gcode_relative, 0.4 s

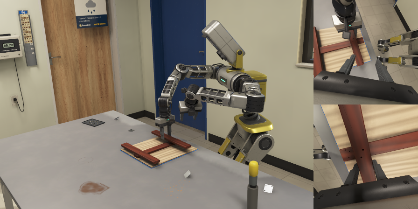R 480 62 809, -1 0 -100, 87 50 -1, 40. L 380 219 964, 0 -57 -82, -100 0 0, 60. Base. Camera 739 1806 1529, -12 -95 -29, -99 14 -5

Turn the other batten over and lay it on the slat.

T1 G91 G1 X-27.2 Y-17.0 Z-4.0 A0.3 B0.2 C0.0 S29.9
